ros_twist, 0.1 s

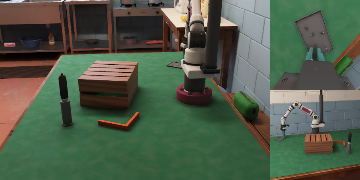R -46 -461 785, 5 -8 -100, -88 -48 0, 15. Camera 329 1348 1376, -3 -92 -39, -100 4 -2

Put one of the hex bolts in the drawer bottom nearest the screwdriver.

twist: {linear: {x: 0.003, y: -0.002, z: -0.024}, angular: {x: 0.00, y: 0.00, z: 0.00}}
gripper: {position: 0.015}
